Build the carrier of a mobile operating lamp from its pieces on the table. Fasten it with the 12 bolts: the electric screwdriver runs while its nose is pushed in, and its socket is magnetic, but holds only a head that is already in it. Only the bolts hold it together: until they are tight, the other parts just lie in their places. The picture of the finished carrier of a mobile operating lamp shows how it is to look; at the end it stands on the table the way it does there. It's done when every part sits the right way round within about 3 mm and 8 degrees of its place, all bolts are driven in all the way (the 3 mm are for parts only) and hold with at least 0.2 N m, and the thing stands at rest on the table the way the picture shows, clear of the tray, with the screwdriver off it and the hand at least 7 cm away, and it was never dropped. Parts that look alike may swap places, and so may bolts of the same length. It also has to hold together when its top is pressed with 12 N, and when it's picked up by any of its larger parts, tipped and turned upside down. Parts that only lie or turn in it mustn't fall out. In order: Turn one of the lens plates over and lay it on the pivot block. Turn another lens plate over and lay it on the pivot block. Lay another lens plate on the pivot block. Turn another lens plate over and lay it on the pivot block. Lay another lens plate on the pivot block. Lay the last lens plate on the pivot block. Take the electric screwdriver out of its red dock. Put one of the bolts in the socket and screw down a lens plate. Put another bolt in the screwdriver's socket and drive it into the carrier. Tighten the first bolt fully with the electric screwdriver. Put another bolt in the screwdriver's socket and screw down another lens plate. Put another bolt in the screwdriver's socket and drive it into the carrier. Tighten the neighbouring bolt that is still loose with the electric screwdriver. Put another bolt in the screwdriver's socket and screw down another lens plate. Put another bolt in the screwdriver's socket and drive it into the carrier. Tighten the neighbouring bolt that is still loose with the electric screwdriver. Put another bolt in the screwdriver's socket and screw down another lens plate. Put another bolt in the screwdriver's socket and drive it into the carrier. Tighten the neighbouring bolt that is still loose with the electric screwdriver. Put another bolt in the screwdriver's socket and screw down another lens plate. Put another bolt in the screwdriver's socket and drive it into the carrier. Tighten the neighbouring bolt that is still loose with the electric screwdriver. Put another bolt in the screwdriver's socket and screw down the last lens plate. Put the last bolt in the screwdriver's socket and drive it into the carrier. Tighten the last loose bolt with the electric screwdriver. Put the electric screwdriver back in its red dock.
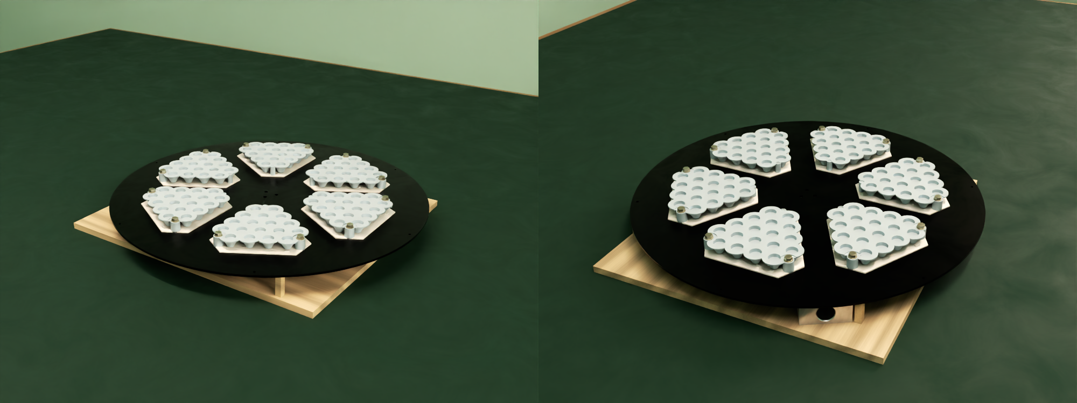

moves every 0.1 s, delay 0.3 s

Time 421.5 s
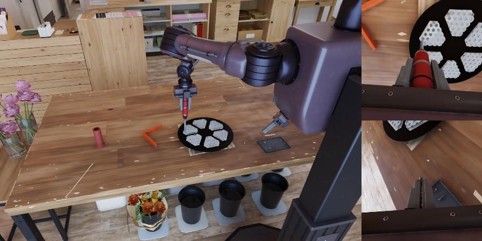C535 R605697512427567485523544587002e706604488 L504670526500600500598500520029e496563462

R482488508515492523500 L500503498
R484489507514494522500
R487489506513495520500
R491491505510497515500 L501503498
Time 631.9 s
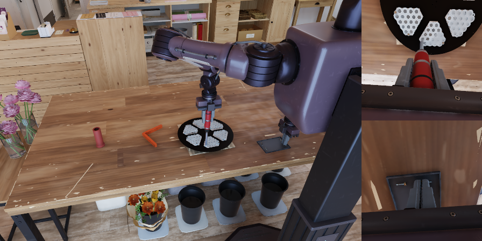C535 R637715510500600500526500403002e700612485 L531671499500600500598500520029e490562452

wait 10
L500501498500499500500
L500499498500496500500
L500497498500495500500
L500497498
L501496498
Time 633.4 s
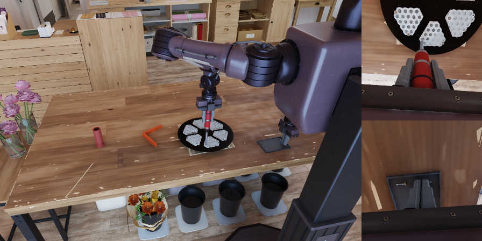C535 R637715510500600500526500403002e700612485 L531671499500600500598500521029e490562452

L501495498
L501494498
L501494498
L501495499
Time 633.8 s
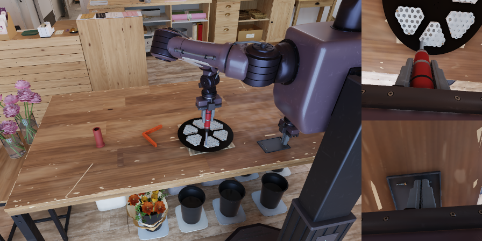C535 R637715510500600500526500403002e700612485 L531670499500600500597500525029e489562451

hold
hold
hold
hold
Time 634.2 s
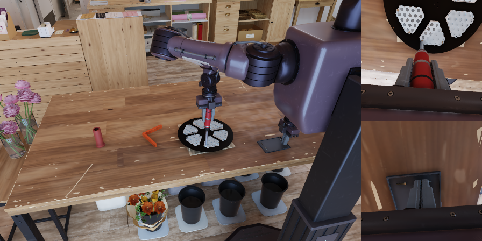C535 R637715510500600500526500403002e700612485 L531669499500600500597500525029e489561451

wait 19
L501497499
R501496499 L503489501
R500492499 L506479503
R495493500 L516474507
R491496499 L527473512500501500500
R492501499 L535473515
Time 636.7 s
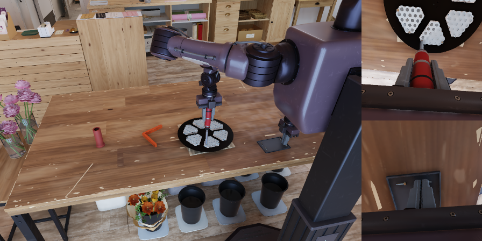C535 R637715510500600500526500403002e700612485 L531667499500600500597500525029e489561451

R495504500 L538473517500502500500
R498504499 L539473516
R500502499 L539472514500501500500e529478527
R501501499 L537474513500502500500
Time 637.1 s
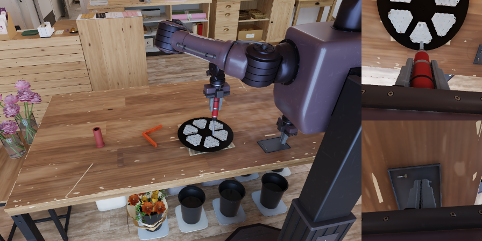C535 R634713510500600500526500403002e698612486 L540657503500600500597500524029e493556458

R501501498500500500514 L533477512e528481521
R501501498500500500508 L526483510501501500500
L517488507
L507493503
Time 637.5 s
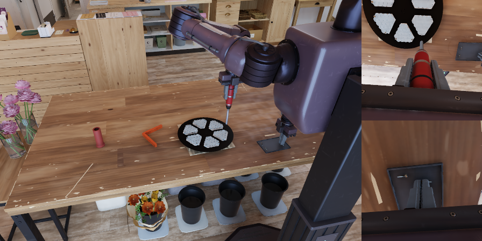C535 R634715510500600500526500403002e698613486 L559644512500600500598500521029e505549469

R499498499
R499492500
R500485500500499500500 L500499499
R501485498500492500500
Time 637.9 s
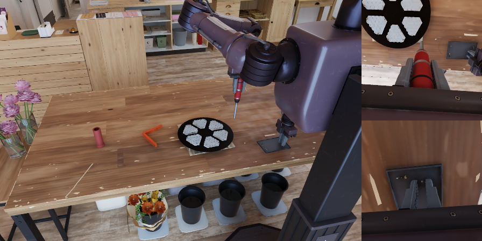C535 R634716510500600500526500403014e697613486 L567639515500600500598500520029e511545474

R501489497500484500500
R501493497500479500500
R500496497500476500503
R500497497500476500500
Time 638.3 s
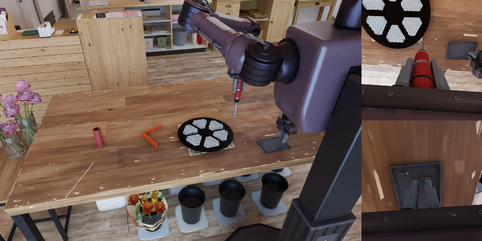C535 R634711510500600500531500405010e699611486 L567639516500600500598500520029e512545474

R500497497500476500500
R500498497501476500500
R500498497501476500503
R501498497500477500496
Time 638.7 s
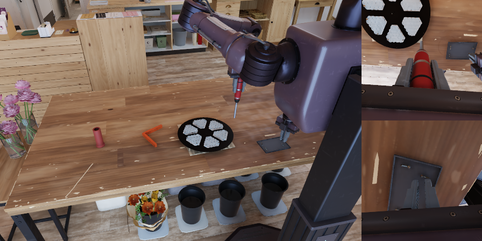C535 R634709509500600500562500421010e700608488 L567639516500600500598500520029e512545474

R502498497500477500500
R502498496500476500500
R501498497500476500504
R501498497500477500500
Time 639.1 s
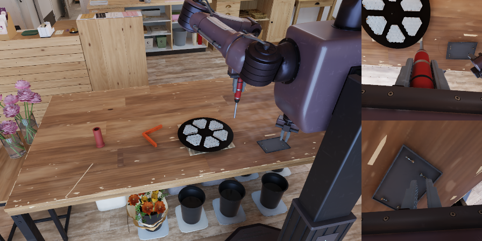C535 R634708508500600500586500449014e700606490 L567639516500600500598500520029e511545474

R501497497500477500500
R501497497500476500500
R501498497500476500500
R501498497500480500500
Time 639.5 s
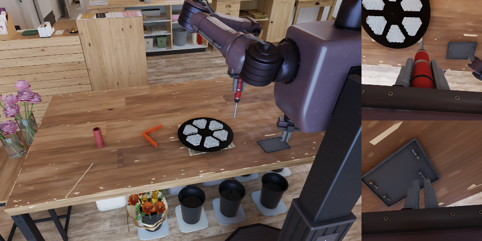C535 R635708507500600500598500480008e700604491 L567639516500600500598500520029e511545474

R501499497500486500500
R500499498500492500500
hold
hold
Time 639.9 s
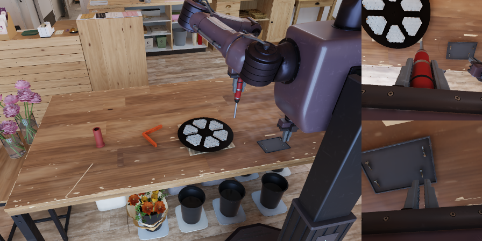C535 R635707506500600500599500516008e700602493 L567639516500600500598500520029e511545474

hold
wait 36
R500502499
R500508499
R500513499500501500500
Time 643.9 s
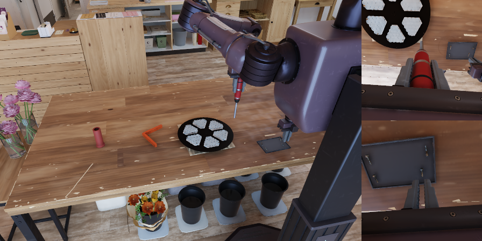C535 R635707506500600500597500526008e700601493 L567639516500600500598500520029e511545474

R500514499
R501513499501501500500
R501510500
R500507500
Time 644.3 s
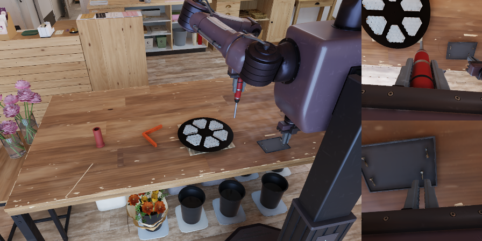C535 R635710506500600500597500525008e699603493 L567639516500600500598500520029e512545474

R500505499
R501504499
R500503499
R500502499
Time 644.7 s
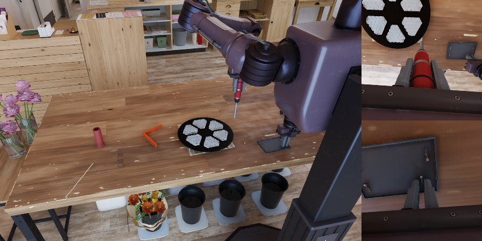C535 R635716506500600501597500524008e698605492 L567639516500600500598500520029e512545474

R501501499
R501501499500500500492
hold
hold
hold
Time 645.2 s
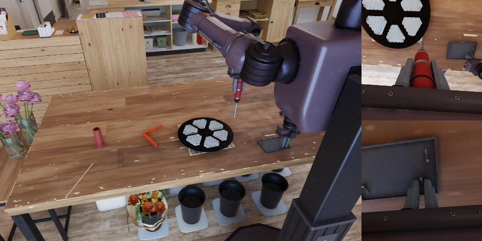C535 R635717506500600500597500525008e697605492 L567639516500600500598500520029e511545474

hold
hold
hold
hold
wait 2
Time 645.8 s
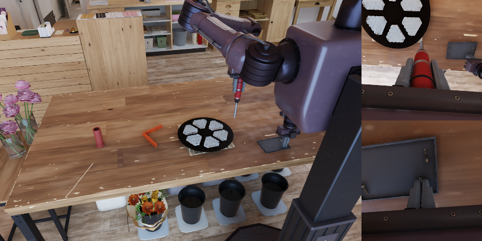C535 R636717506500600500597500525002e697605492 L567639516500600500598500520029e512545474

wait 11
R500496499
R499486500500500501500
R494478501499495505500
R487477502499488511500 L500498498
R481481504499484516500
R477487505499481519500
R476490507501479521500
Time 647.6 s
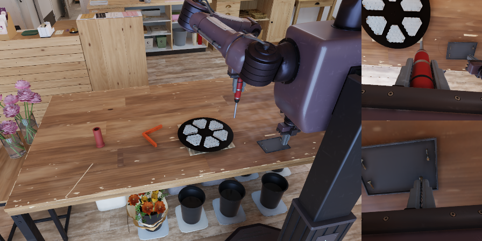C535 R634712507496600500596503528002e700603492 L567639516500600500598500520029e511545474

R477491507503479522500
R477491506504480522500
R477490506506481522500
R478489507508482523500
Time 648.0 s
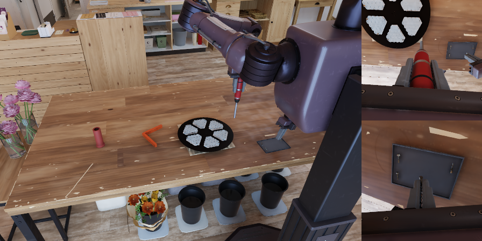C535 R625705509470595494580528553002e706599491 L567639516500600500598500520029e511545474

R479488508509483523500
R479488507510483523500
R478489506511485523500
R478489505512487523500
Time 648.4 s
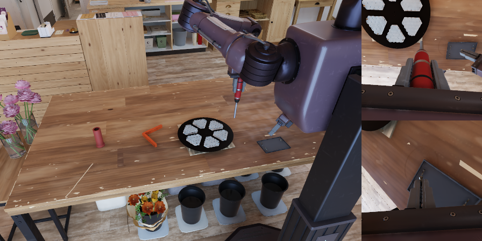C535 R615701512442581489547544576002e707599490 L567639516500600500598500520029e511545474

R479488506514488524500
R479488506515489524500
R480488505515490524500
R481488504515492523500
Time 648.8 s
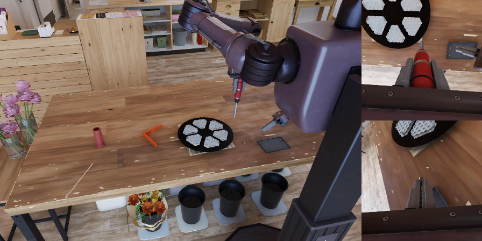C535 R605696516420558484511541591002e704602490 L567639516500600500598500520029e511545474

R482488505514495521500
R485490504512497517500
R489493503509498513500
R494496501505499508500
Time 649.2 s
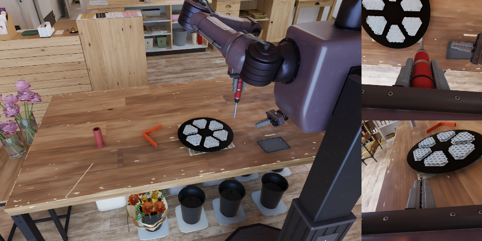C535 R597691518408534481487521597002e697609490 L567639516500600500598500520029e511545474

R498497500
hold
R500499499500500500500
hold
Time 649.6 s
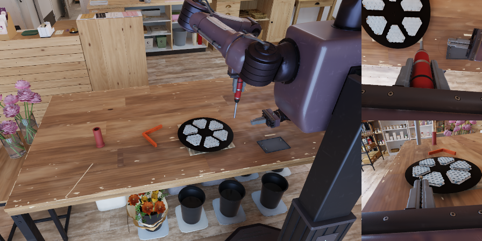C535 R591688521403513480480500598002e690614489 L567639516500600500598500520029e511545474

hold
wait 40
L503498499
L512498501
L522497504e520498512
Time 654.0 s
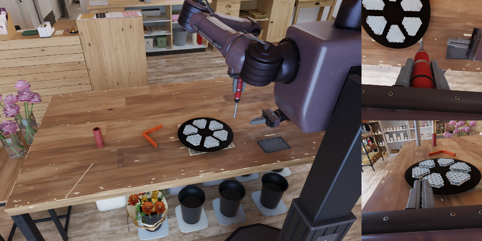C535 R591688521403513480480500598002e690614489 L567639516500600500598500520029e511545474

L532496507
L539497509e534497518
L541499507e539493517
L534501505
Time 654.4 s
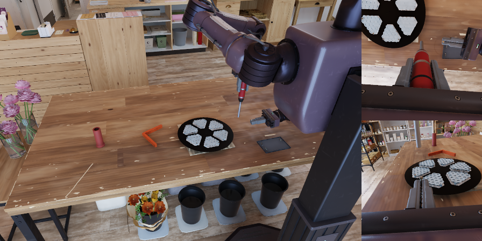C535 R591688521403513480480500598002e690614489 L572639517500600500598500520029e516544476

L522504502
L510506500
L502503500
hold
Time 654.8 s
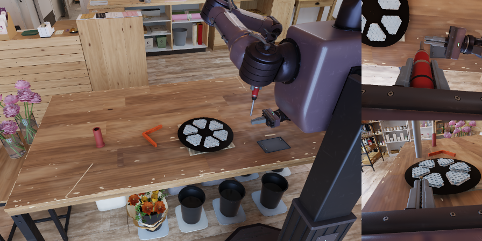C535 R592688521403512480480500598002e690614489 L590639521499600500598501520029e531542483

hold
hold
hold
hold
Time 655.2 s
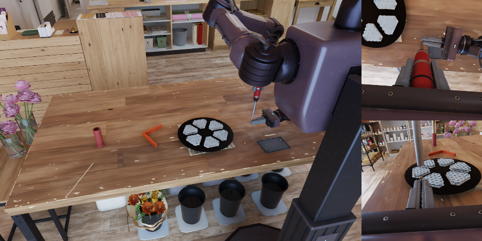C535 R591688521403513480480500598002e690614489 L592641521500600500598500521029e533544484

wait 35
L500499498
L500506498
L500512497
L499511497
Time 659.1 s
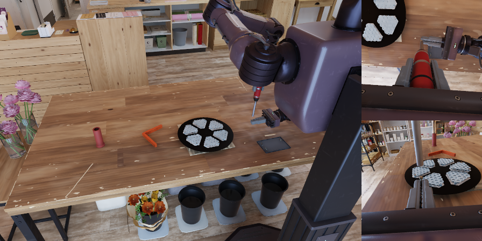C535 R591688521403513480480500598002e690614489 L592641521500600500598500520029e533544484

L499506499e504502501
L499503498
L499502498
hold
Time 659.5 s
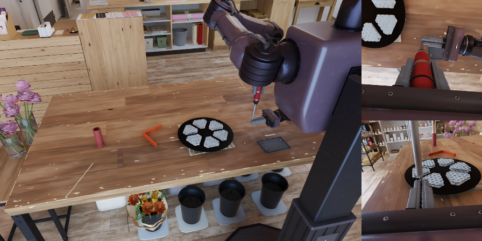C535 R591688521403513480480500598002e690614489 L592645521500600500598500520029e534546485

L499502499
L499506499
L499509498
L499507498
